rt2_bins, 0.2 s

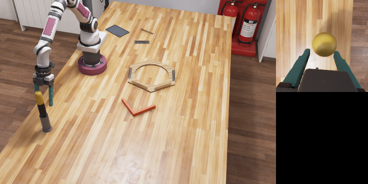R -35 -493 153, -2 -28 -96, -100 6 0, 56. Camera 603 -1361 1107, -17 73 -66, 97 25 2

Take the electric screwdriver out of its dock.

0 127 115 126 128 128 128 76
